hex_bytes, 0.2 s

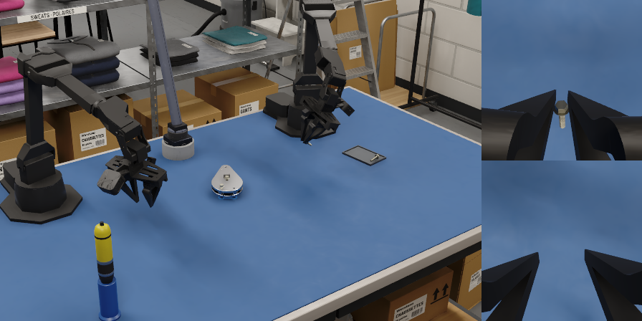R -225 878 1519, 9 98 16, 86 1 -51, 40. L 199 909 1947, -37 93 2, -48 -21 85, 10. Camera 1016, 0 45 89, 100 -1 0

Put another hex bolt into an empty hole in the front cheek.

8008008008008008006399947CB8537C09708D5E89
